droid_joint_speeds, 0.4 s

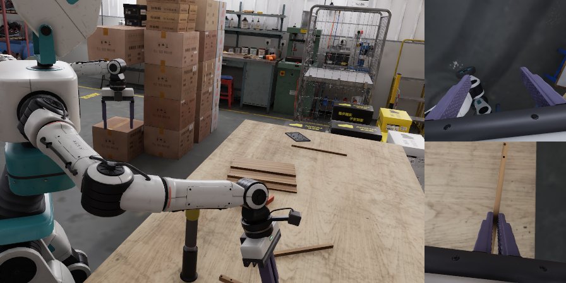R joints 59 74 -67 73 -111 69 54, 491 -632 70, 21 -25 -94, -79 -61 -1, 10. L joints 56 80 -47 123 91 -101 121, 350 369 177, 0 0 -100, 99 -16 0, 100. Torso joints 341. Base. Camera 41 -1127 678, 43 83 -35, 90 -44 7

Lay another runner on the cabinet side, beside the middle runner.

[0.21, 0.00, 0.23, 0.17, 0.33, 0.41, 0.31, 1.00, 0.00, 0.00, 0.00, 0.01, 0.01, 0.01, 0.00, 0.53, 0.000, 0.000, 0.000, 0.000]
